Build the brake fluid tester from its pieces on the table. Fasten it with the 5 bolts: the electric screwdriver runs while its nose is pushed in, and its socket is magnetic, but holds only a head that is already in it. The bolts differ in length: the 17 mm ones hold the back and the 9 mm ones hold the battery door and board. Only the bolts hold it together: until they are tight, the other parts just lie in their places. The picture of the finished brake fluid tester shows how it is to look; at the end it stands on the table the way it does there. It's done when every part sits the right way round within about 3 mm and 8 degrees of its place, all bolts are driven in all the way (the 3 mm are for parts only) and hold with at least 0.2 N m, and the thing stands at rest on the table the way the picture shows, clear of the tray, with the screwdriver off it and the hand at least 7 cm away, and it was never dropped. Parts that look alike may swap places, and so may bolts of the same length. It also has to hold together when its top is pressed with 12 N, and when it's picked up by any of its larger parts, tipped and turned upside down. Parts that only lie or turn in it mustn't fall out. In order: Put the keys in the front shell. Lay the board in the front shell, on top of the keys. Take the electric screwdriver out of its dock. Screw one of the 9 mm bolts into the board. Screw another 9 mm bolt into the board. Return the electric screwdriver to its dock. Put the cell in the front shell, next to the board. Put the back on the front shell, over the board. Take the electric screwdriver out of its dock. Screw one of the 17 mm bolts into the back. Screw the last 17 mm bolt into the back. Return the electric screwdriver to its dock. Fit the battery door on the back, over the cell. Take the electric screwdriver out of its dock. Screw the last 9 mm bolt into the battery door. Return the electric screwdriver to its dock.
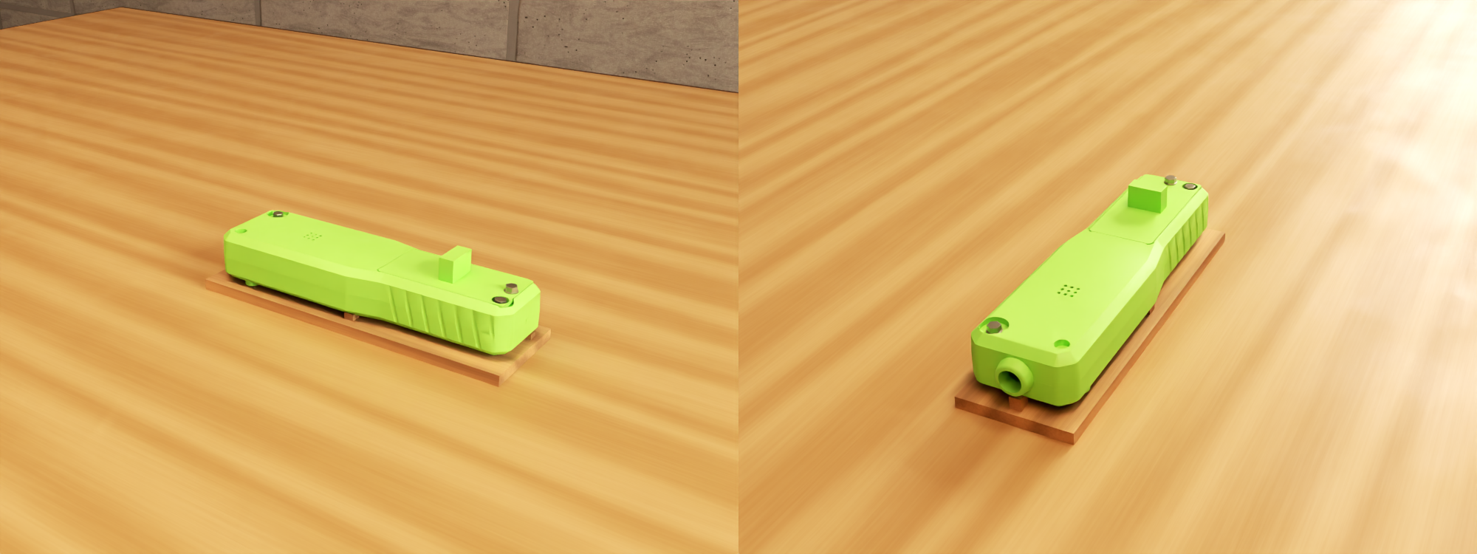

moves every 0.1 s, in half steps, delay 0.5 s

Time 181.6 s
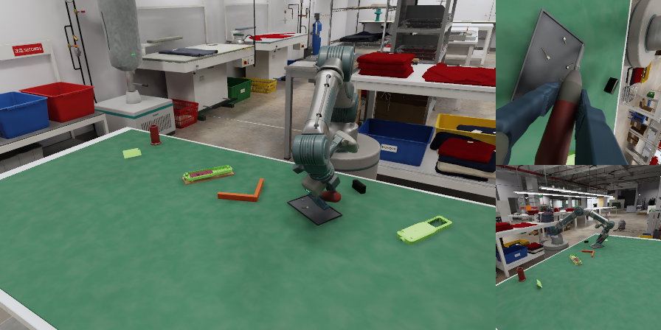C525 R559630475536580549567442546031e566541526

R497498492488518534500
R494498493490518533500
R496500494490518533500
R495502496493516527500
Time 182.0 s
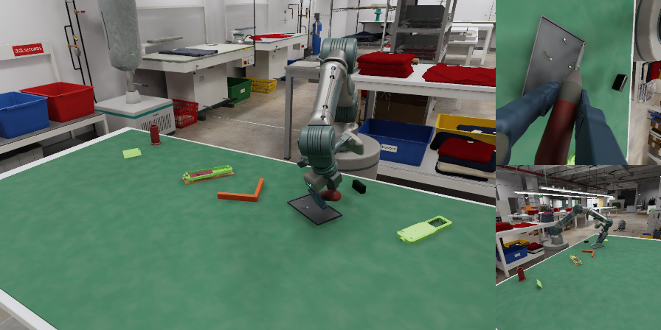C525 R559630474526588539580458542031e570534530

R497500497494514524500
R496498498497510518500
R498498499499506513500
R500496500500504506500
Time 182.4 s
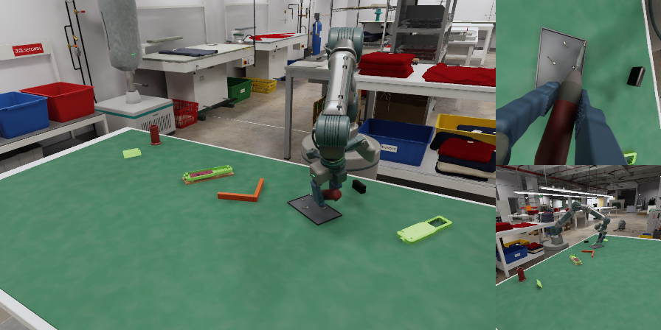C525 R558631472509595531592480532031e575528534

hold
hold
R499496502
hold
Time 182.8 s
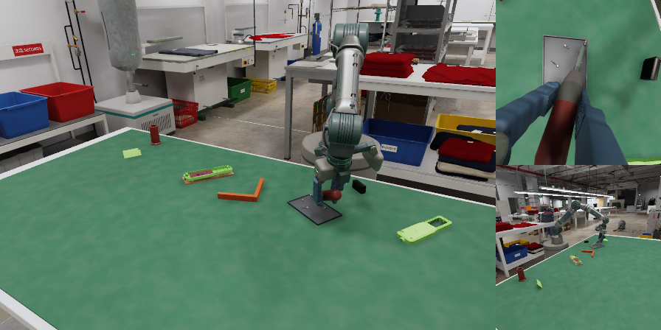C525 R557632471499596528596494526031e578526535

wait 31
R499496502499500502500
R499496502498502506500
R498496504497506512500
R497498503494512519500
R495500502494514526500
R496502500494516530500
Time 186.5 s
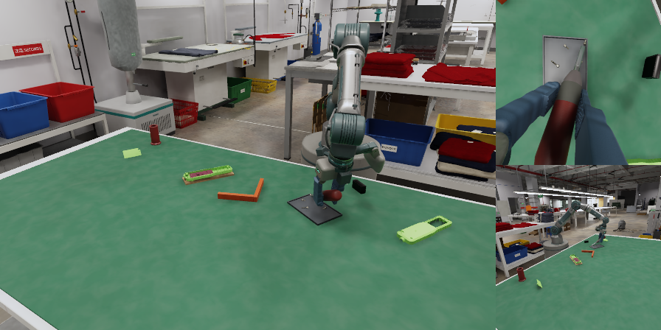C525 R557632471498596528597495525031e579526535

R496502500495518533500
R496502500496520535500
R493502501496520535500
R493504501498516532500
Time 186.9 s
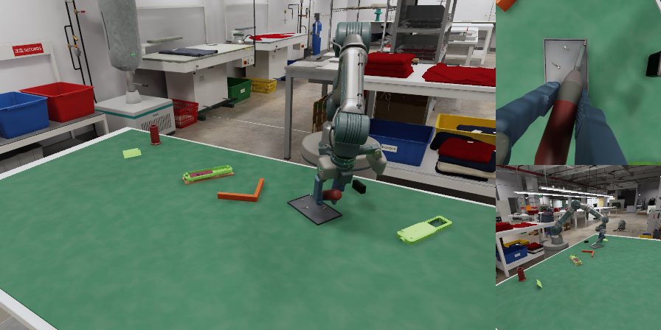C525 R557632471490596526598505519031e581524536

R493504501500514526500
R495502502500510520500
R495500507501508513500
R496496509500504506500
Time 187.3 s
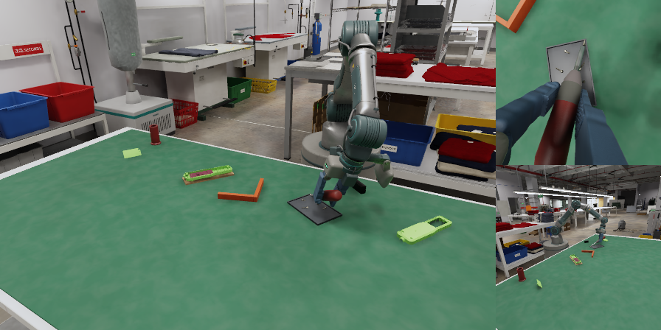C525 R556634471472592525596528506031e586525535

R498496510
R499498508
R500502506501498498500
R502500505502494490500
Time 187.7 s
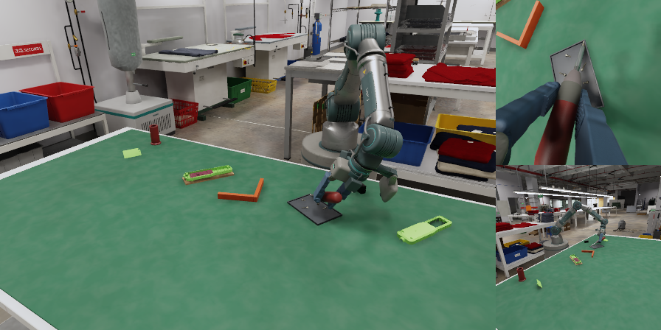C525 R554635471459587528590544497031e589527532

R508498508503488482500
R510496508505486474500
R510496508506484470500
R508494508508486466500
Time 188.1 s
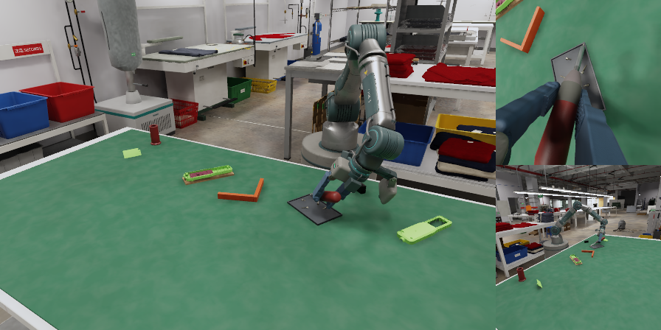C525 R554635472458586529589545496031e589527533

R508494506508486466500
R508494508508486466500
R508494508507484468500
R506492507507486468500
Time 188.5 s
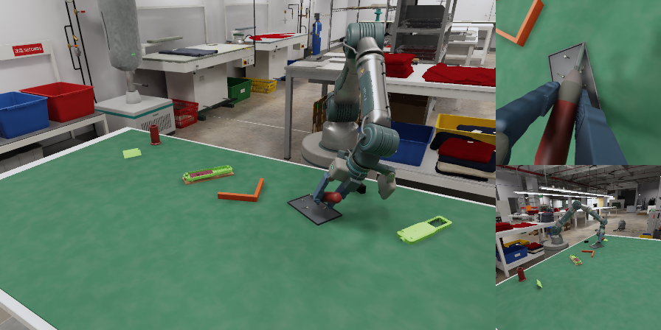C525 R555636472467590527594533505031e586525534

R506492507507486468500
R506492507507486468500
R506490507507484468500
R504490506507484468500
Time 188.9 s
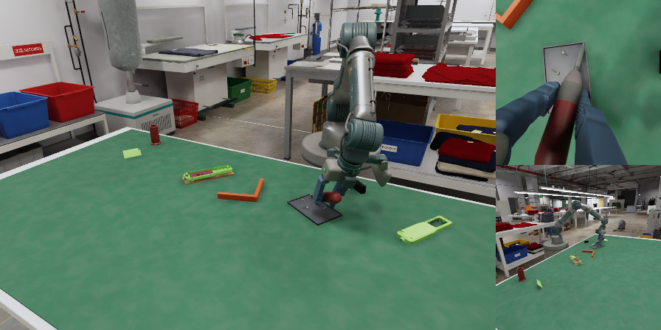C525 R557635473485594530598510518031e582526535

R502490505507486468500
R502490505507486468500
R504492506507484468500
R503492508507484468500
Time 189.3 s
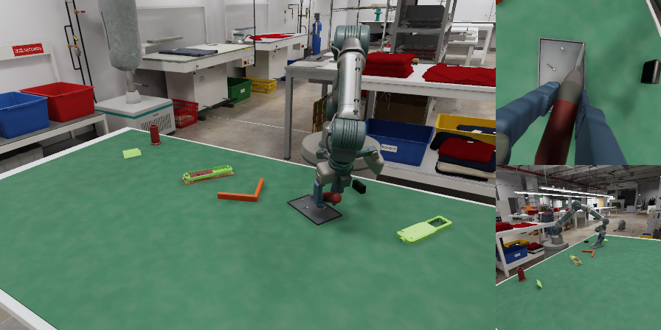C525 R558634474502594534595487529031e577528533

R503492508507484468500
R503490508507484468500
R502490510505486472500
R501490507503492482500
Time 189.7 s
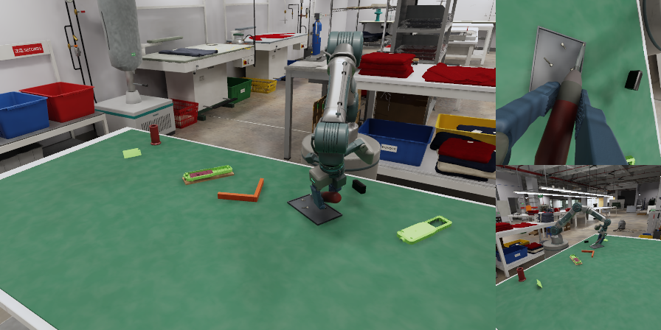C525 R559633475519590540585465538031e571534530

R500492504502500494500
R501492498501504503500
R500494494497506507500
R500496494491510516500
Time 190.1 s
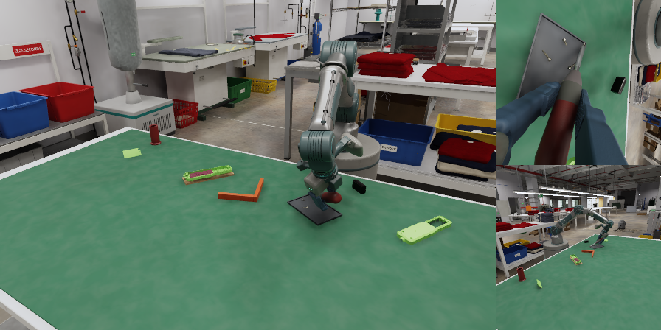C525 R559631475533582547570445546031e567540526

R498496495487514525500
R498496495487518531500
R498496495487518531500
R496498494489518532500
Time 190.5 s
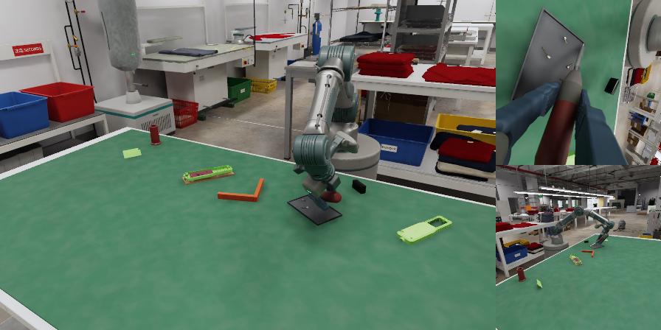C525 R559630475536580548567442546031e566541526

R495498491490518535500
R497500492490520533500
R496500494492518529500
R495500496494514526500
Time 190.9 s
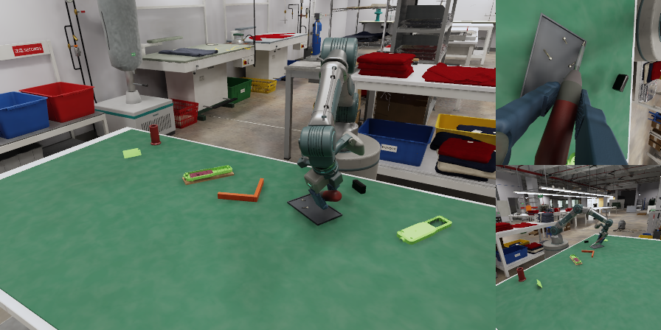C525 R559631474526589539581458542031e571533531

R495500496496510520500
R496500498498508514500
R498498499499506508500
hold
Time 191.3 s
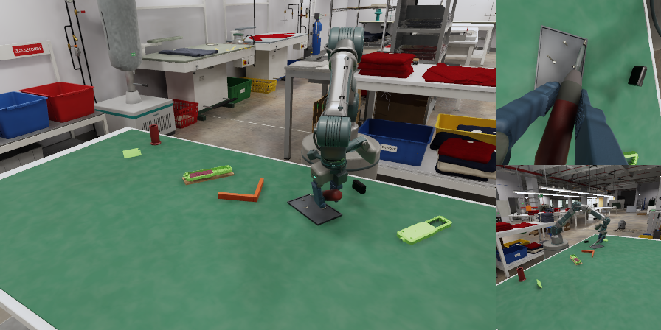C525 R558631472509595530593481532031e576527535

R499494502499500502500
hold
hold
hold
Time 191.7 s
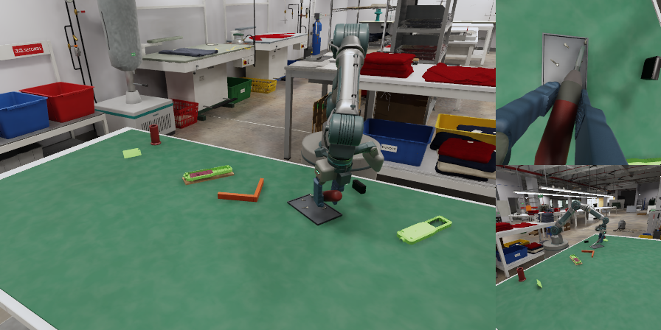C525 R558632471499596528596494526031e578526535

hold
hold
hold
hold
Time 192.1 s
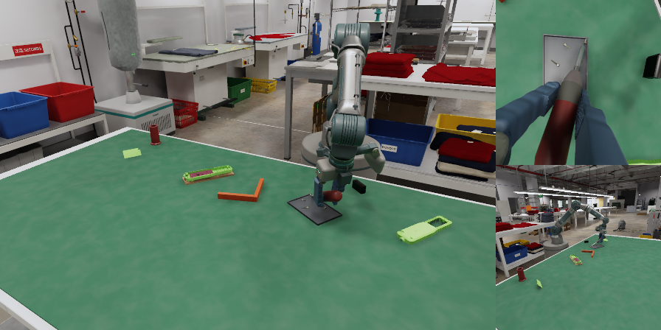C525 R558632471498596528597495525031e579526535

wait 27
R499496502498502504500
R497496501498504506500
R497498503497508512500
R495500502497512518500
R493500501494516524500
R493498501495518526500
R491500501495518528500
R491502501496520531500
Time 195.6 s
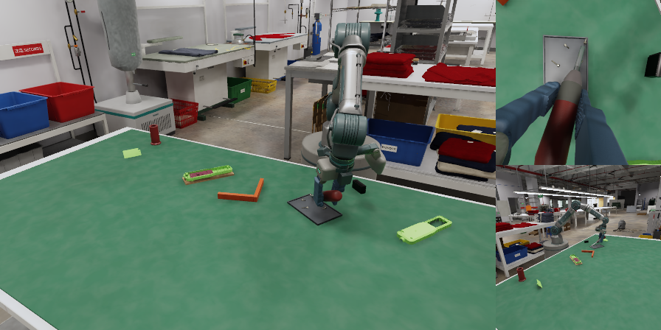C525 R557632471495596527597499522031e579526536

R491502501498520532500
R491502501498518530500
R493502501500516526500
R492502503500514522500
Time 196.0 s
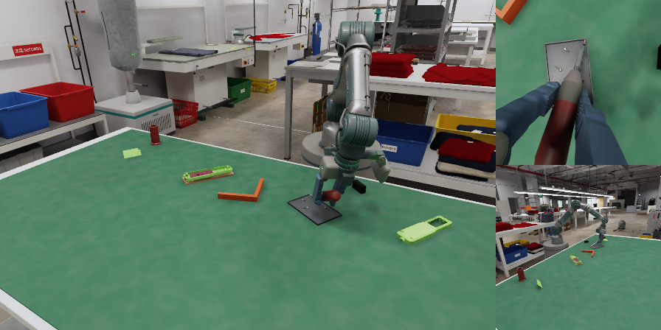C525 R556633471481595525598517510031e583525536

R494500504499512517500
R494500504502508512500
R496498505501504507500
R498498510
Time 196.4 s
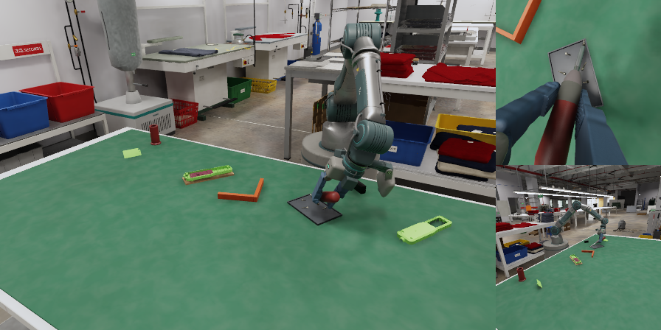C525 R554635470465590528593537497031e586527533

R500496511
R501498509
R504500506502494494500
R512498507504482486500
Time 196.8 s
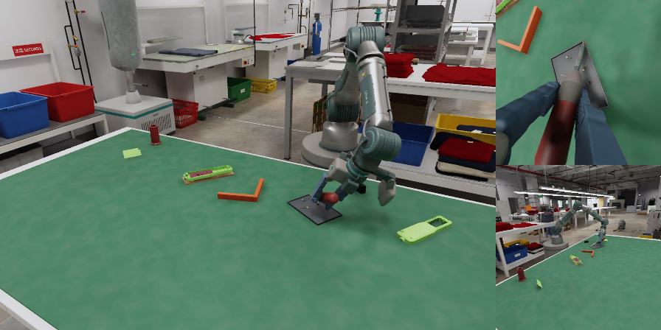C525 R553636471459586531589545491031e588529531

R516496509504478476500
R514496508504480469500
R510496507507484468500
R511496505507486468500
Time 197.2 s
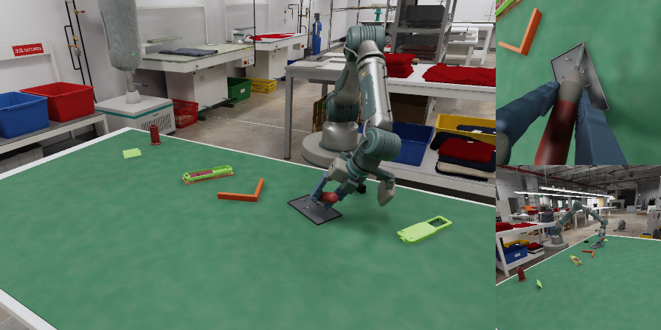C525 R553636472459586530589544493031e588528532

R510494507505486467500
R508492506506486466500
R508494506506486466500
R507494505507486468500
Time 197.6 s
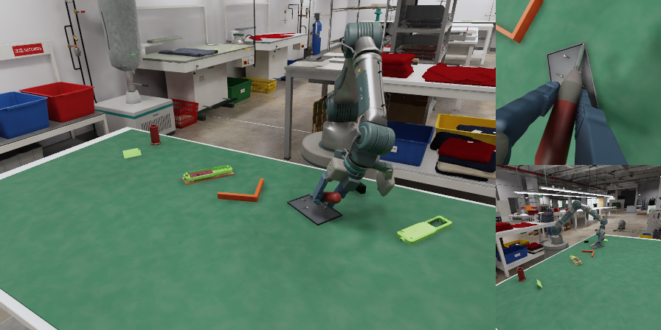C525 R556636473472592528596527509031e585526534

R507494505507486468500
R506492507505486467500
R506492507505486467500
R505492509505486467500
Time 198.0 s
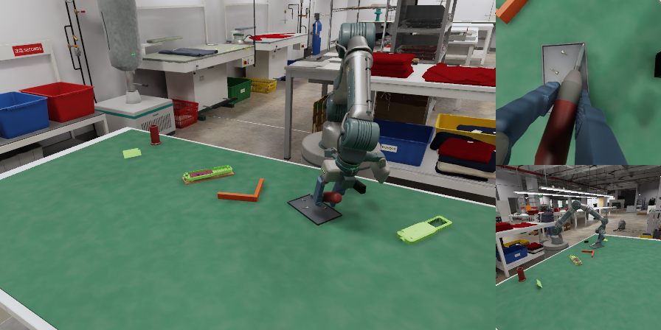C525 R557635473489594531598504521031e581526534

R504492506505486467500
R503490508505486467500
R503490508505486467500
R503490508507486468500
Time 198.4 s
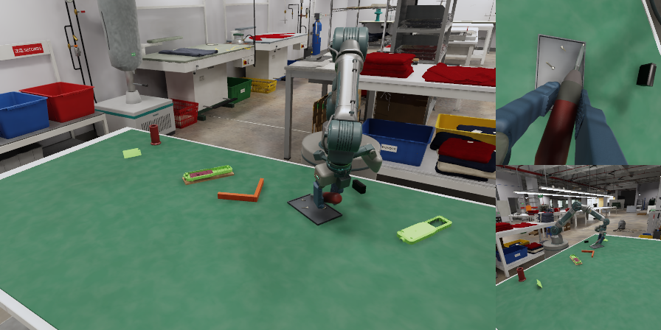C525 R558634474506593536593481532031e576529533

R504490506507486468500
R504492506507486468500
R502492505504490476500
R501494503503496488500
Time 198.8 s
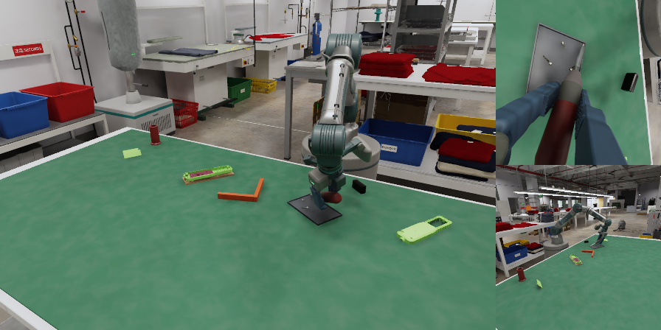C525 R559632475523588541582460541031e571534530

R500494500501502498500
R500492494498504504500
R499494493493508512500
R499494493489512521500
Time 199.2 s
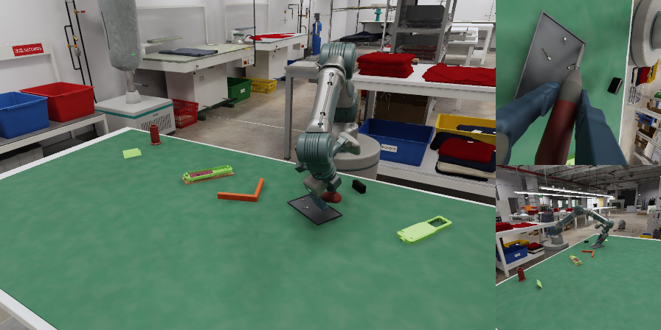C525 R559631476535580549567442546031e566541526

R497496497486516527500
R495496496487518531500
R496498494488518534500
R497498492488518534500
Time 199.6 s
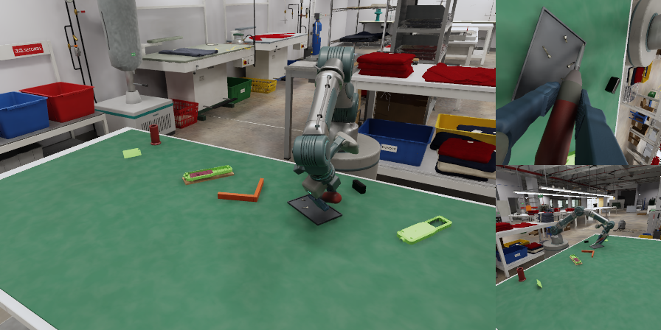C525 R559631474535581547569444545031e567541526

R498498495490518533500
R496498494491518531500
R495500496493516527500
R495500496494514524500
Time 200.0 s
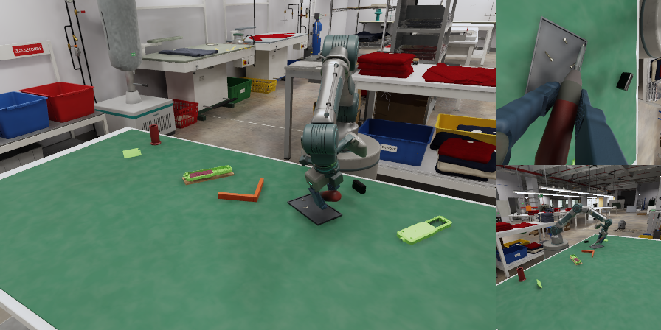C525 R559631473522591536584464540031e571532532

R497498497497510518500
R499496497499506513500
hold
R497496501499502502500
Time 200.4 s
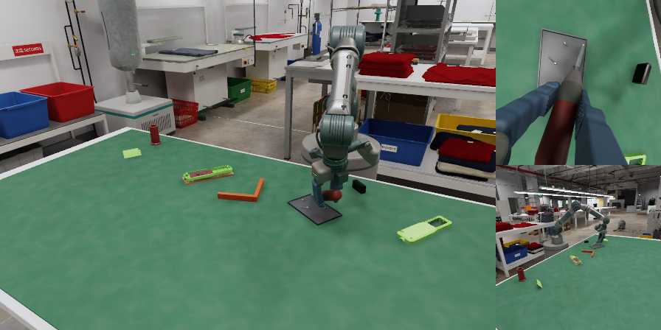C525 R558632472506596529594485530031e576527535

hold
hold
hold
hold
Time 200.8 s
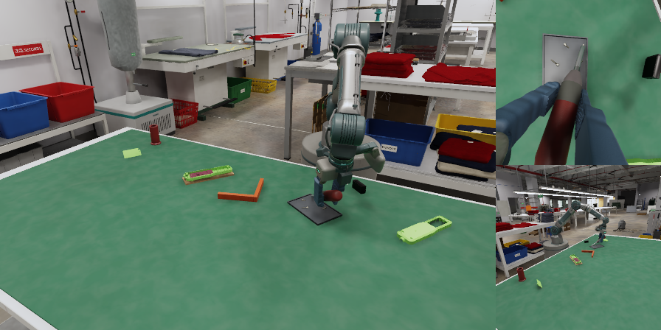C525 R558632471498596528597495525031e579526535

hold
hold
hold
hold
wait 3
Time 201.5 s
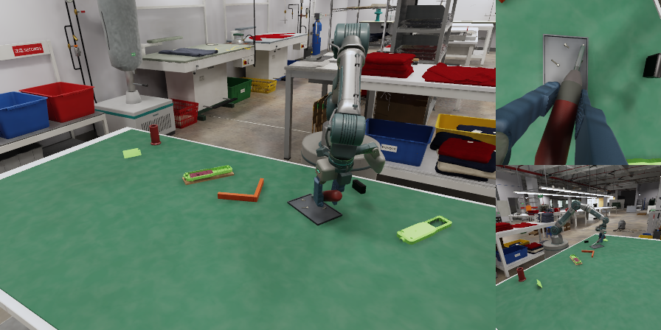C525 R557632471498596527597495525031e579526535

hold
hold
hold
hold
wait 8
